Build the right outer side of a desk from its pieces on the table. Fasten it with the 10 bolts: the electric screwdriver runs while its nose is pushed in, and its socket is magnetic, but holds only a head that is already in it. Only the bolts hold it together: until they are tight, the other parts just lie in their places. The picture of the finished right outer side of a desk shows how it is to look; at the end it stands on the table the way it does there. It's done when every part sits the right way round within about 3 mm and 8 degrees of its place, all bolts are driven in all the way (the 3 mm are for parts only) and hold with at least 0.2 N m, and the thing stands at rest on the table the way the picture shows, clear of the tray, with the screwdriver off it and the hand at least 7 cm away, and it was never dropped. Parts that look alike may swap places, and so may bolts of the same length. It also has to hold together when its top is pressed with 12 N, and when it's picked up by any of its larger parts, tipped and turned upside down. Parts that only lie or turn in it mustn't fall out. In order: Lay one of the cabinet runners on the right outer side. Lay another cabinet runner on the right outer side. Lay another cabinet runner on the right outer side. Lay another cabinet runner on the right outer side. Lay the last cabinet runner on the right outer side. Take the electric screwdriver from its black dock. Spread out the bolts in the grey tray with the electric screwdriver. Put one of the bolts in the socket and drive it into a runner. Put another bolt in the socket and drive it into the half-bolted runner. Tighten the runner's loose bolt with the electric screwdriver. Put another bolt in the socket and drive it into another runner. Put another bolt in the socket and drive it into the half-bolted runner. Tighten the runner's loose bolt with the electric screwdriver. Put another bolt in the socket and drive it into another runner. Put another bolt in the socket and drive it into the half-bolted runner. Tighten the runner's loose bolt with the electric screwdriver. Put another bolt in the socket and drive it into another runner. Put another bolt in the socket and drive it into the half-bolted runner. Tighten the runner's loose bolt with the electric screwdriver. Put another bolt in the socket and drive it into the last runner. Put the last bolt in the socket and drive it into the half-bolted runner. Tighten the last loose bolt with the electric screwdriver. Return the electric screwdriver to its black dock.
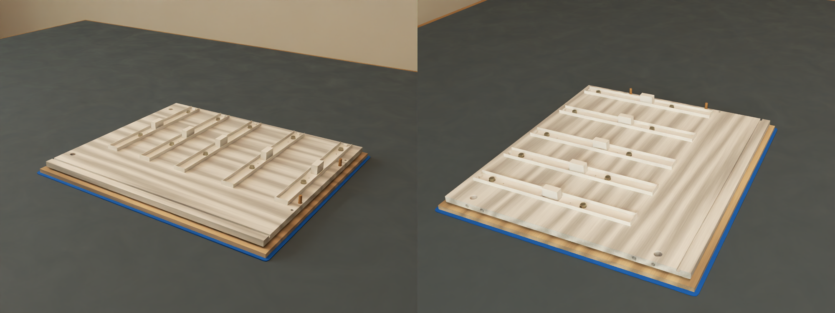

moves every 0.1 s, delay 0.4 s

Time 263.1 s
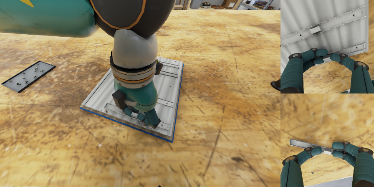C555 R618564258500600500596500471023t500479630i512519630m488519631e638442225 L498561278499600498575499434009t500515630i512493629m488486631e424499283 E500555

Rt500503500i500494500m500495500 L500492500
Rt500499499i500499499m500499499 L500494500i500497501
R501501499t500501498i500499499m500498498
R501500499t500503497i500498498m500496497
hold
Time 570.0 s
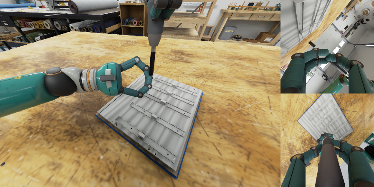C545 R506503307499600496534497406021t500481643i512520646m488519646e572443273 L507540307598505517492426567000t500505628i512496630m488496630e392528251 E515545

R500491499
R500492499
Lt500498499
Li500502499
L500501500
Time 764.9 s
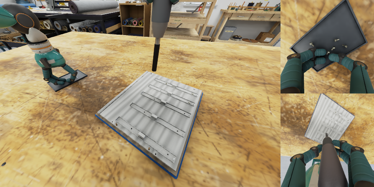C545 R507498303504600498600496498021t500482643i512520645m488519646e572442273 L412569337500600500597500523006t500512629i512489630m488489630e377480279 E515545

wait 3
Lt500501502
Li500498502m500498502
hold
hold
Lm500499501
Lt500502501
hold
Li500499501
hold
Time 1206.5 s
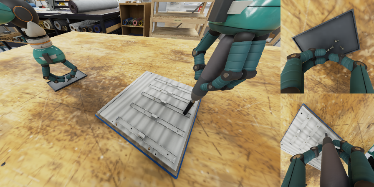C545 R535531293499600495518496402021t500482643i512521645m488518646e599452262 L414566337500600500588500547006t500512629i512489630m488489630e377483277 E515545

R493460504499497500500 L500505498
R484460507499493500500 L500503499
R472462510500487500500
R463466513500481499500
R458473516500478499500
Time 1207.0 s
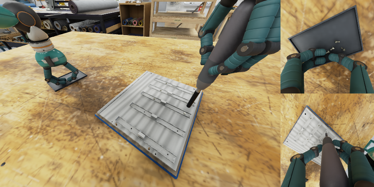C545 R534520293499600495519496402021t500482643i512521646m488518646e599447261 L414569337500600500589500546006t500512629i512489630m488489630e377485277 E515545

R457479517499478500500
R460482517499480500500
R468486514500484500500 Lm500499501
R480491509501490500500
R490495504500495500500
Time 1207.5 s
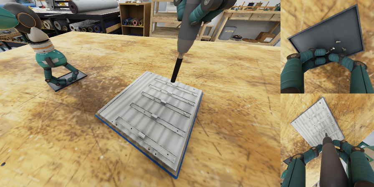C545 R517502300501600495548495412021t500482643i512521646m488518646e585439268 L414569337500600500589500546006t500512629i512489630m488489630e377485277 E515545

hold
L500501499
R500499500501500500500
hold
hold
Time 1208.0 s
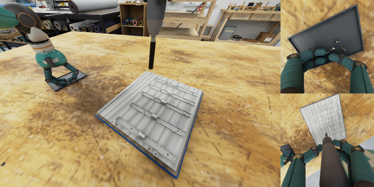C545 R505497305503600494565494424021t500482643i512521646m488518646e569438273 L414569337500600500589500546006t500512629i512489630m488489630e377485277 E515545

Lm500498501
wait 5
Li500499501
Lt500501501m500498502
hold
hold
L500501500
hold
hold
hold
hold
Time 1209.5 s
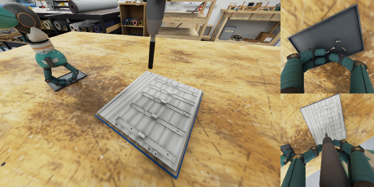C545 R505497305503600495565494424021t500482643i512521646m488518646e569438273 L414569337500600500589500546007t500512630i512489631m488489631e377485277 E515545

L500500500
Lt500498500i500502500m500502501
L500499500t500495500i500505500m500505500
R500499500 Lm500506500
L500500500t500495500i500505500m500506500
Lt500500499i500501499m500501499
Lt500498498i500503498m500503498
Lt500497498i500503498m500503498
Li500503499
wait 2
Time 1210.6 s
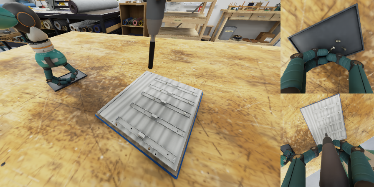C545 R505497305503600495565494424021t500482643i512521646m488518646e569438273 L414569337500600500589500546000t500507629i512494631m488495631e377485277 E515545

Lt500498499
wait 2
L500499500
hold
L500497500m500502499
L500496500
L500495500
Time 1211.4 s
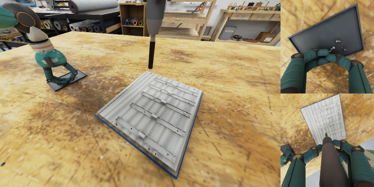C545 R505497305503600495565494424021t500482643i512521646m488518646e569438273 L414569337500600500589500546000t500505628i512496630m488496630e377485277 E515545

L500494500
L500493500
L500494500
L500497500
hold
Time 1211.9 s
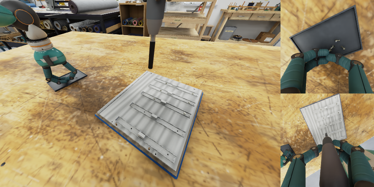C545 R505497305503600495565494424021t500482643i512521646m488518646e569438273 L414567337500600500589500546000t500505628i512496630m488496630e377484277 E515545

L500500499
hold
hold
hold
hold
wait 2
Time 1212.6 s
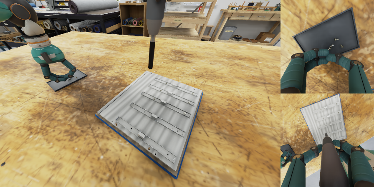C545 R505497305503600495565494424021t500482643i512521646m488518646e569438273 L414565337500600500589500546000t500505628i512496630m488496630e376482277 E515545

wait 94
Ri500476489
hold
hold
L500499500
L501497501500498500500t500501500i500499500m500499500
L502495501500495500500t500505501i500495501m500494501
L503493502500491500500t500507501i500493501m500493501
L503494502500491500500
L502500501500494500500m500497500
L501506500500497500500
L500509500m500499500
L499508501
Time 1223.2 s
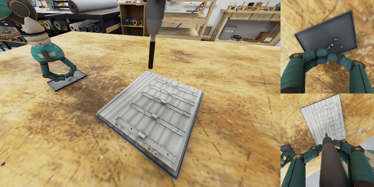C545 R505497305503600495565494424021t500482643i512521646m488518646e569438273 L415563337500600500585500552000t500509629i512492630m488492630e376482277 E515545

hold
L499502500
hold
hold
hold
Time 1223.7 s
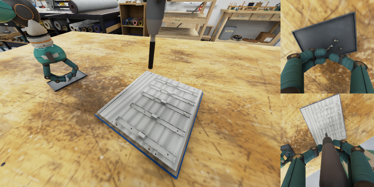C545 R505497305503600495565494424021t500482643i512521646m488518646e569438273 L415565338500600500582500557007t500512629i512489631m488489631e377483277 E515545

hold
hold
hold
hold
hold
hold
hold
hold
hold
hold
hold
hold
hold
hold
Rm500484494
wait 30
Ri500476490
L500502500
L500505500500499500500
L500507501
L501508501500499500500
L501506500500499500500
L500504500
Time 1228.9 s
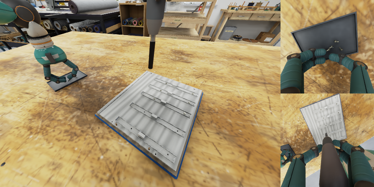C545 R505497305503600495565494424021t500482643i512521646m488518646e569438273 L415566338500600501582500557007t500512629i512489631m488489631e377484277 E515545

L500502500
hold
hold
hold
Li500499501
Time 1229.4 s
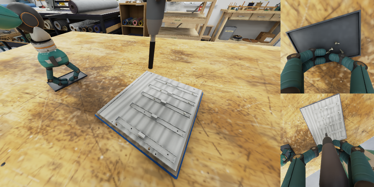C545 R505497305503600495565494424021t500482643i512521646m488518646e569438273 L415569338500600500581500558006t500512629i512489630m488489630e378486278 E515545

Lm500499501
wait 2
Lt500501501
hold
L500500500t500497501i500502501m500502501
Lt500495500i500505500m500504500
Lm500505500
R500499500 Lt500496500i500505500m500505500
Lt500500499i500501500m500501500
Lt500498499i500502499m500502499
Lt500497498i500503498m500502498
hold
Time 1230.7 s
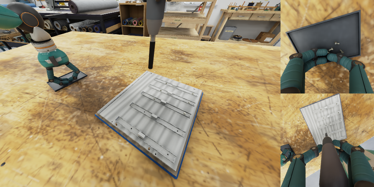C545 R505497305503600495565494424021t500482643i512521646m488518646e569438273 L415569338500600500581500558000t500508629i512493630m488493630e378486278 E515545

Li500501499
Li500501500m500501500
hold
hold
hold
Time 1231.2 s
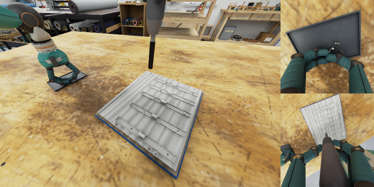C545 R505497305503600495565494424021t500482643i512521646m488518646e569438273 L415569338500600500581500558000t500506628i512496629m488495629e378486278 E515545

L499499500
L499498500
L500497499
L500496499
L500495500
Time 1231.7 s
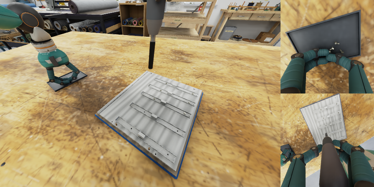C545 R505497305503600495565494424021t500482643i512521646m488518646e569438273 L415569338500600500581500558000t500506628i512496630m488495630e378486278 E515545

L500493500
L500493500
L500494500
L500496500
hold
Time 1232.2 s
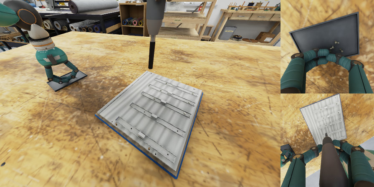C545 R505497305503600495565494424021t500482643i512521646m488518646e569438273 L415567338500600501581500558000t500506628i512496630m488495630e378485278 E515545

hold
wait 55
L500499500
L500496500
L500492499500500499500
L502489499499502498500
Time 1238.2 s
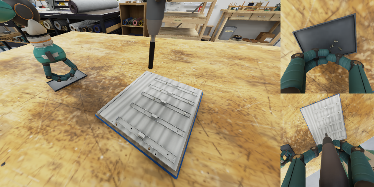C545 R505497305503600495565494424021t500482643i512521646m488518646e569438273 L415565338500600500581500558000t500506628i512496630m488495630e377483277 E515545

L507489497499504496500
L515491495498508493500
L520494493497511490500
L525495492497513488500
L526495492498514486500
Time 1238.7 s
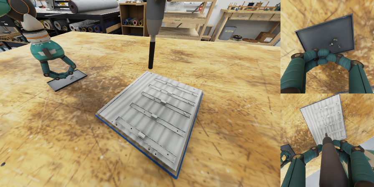C545 R505497305503600495565494424021t500482643i512521646m488518646e569438273 L416561338502600500582499557000t500506628i512496630m488495630e376482277 E515545

L526496490499514485500
L525497488500514486500
L525496490500514486500
L525496492500513485500
L524496492501513485500
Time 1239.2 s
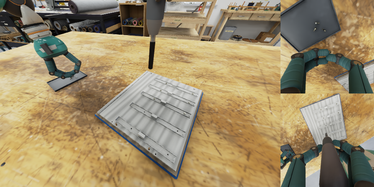C545 R505497305503600495565494424021t500482643i512521646m488518646e569438273 L428558334522597493591482538000t500506628i512496630m488495630e376482277 E515545

L524496490502513485500
Rm500484493 L525495489503513484500
L526495490503512484500
L526497491504511484500
L526497492504511484500
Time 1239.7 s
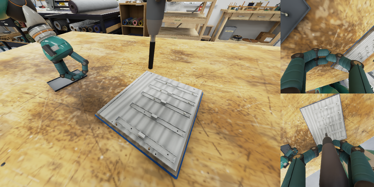C545 R505497305503600495565494424021t500482643i512521646m488518646e569438273 L442556328544589486589457514000t500506628i512496630m488495630e376487275 E515545

Ri500477490 L527496490505511484500
L528495490506510484500
L527497489506510484500
L526498489506510483500
L526498489506509483500
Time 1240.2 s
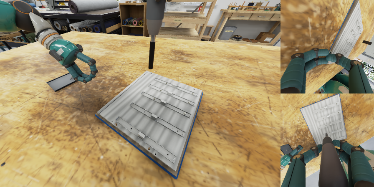C545 R505497305503600495565494424021t500481643i512521646m488518646e569438273 L457553323565574480574433492000t500506628i512496630m488495630e378494274 E515545

L527496490507507483500
L527495490508507483500
L526496490508507483500
L526496490508506483500
L526497489509505483500t500498499i500502499m500502499
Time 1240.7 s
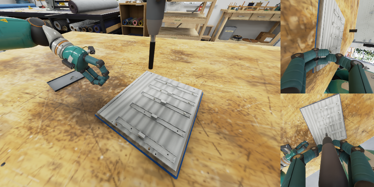C545 R505497305503600495565494424021t500481643i512521645m488518646e569438273 L472551318580554475547417472000t500506628i512496630m488495630e383505271 E515545

L526496489509504483500
L527496490509504483500
L527497490509503483500
L527498490509503483500
L526499490509502483500
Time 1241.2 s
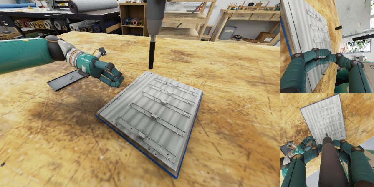C545 R505497305503600495565494424021t500481643i512521645m488518646e569438273 L486548312591531472516412454000t500505628i512496630m488496629e391517268 E515545

L524499492508501485500
L519499494505500490500
L515498495503500495500
Rm500485494 L511499496
L508500497
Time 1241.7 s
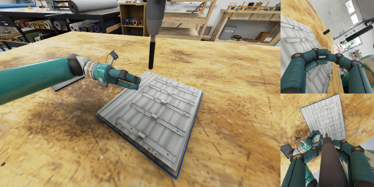C545 R505497305503600495565494424021t500481643i512521645m488518646e569438273 L500546307595507470487421440000t500505628i512496630m488496629e403528263 E515545

L505501498500500500500
L503501499
hold
hold
hold
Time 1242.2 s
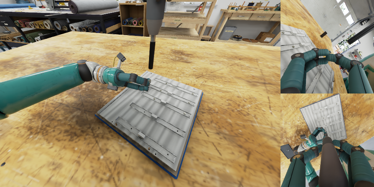C545 R505497305503600495565494424021t500481643i512521645m488518646e569438273 L507546305595501470481425437000t500505628i512496630m488496629e409532262 E515545

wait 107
R500502501500501500500
R501505501501502500500
R502511500502504500500
R504514500503505500500
R503514501502504500500
R502511501501502500500
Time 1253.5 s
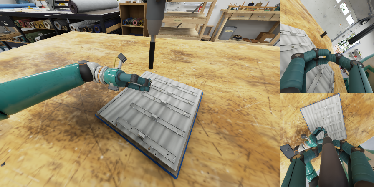C545 R505498305503600495565494424021t500481643i512521645m488518646e569438273 L507546305595501470481425437000t500505628i512496630m488496629e409532262 E515545

R500508500
R499505500
R499503499
L500499500
hold
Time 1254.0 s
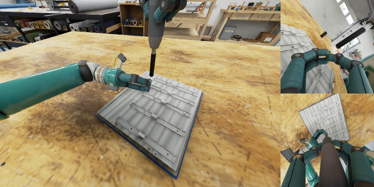C545 R506504305502600498560497420021t500481643i512521645m488518646e571441273 L507546305595501470481425437000t500505628i512496630m488496629e409532262 E515545

hold
hold
hold
hold
hold
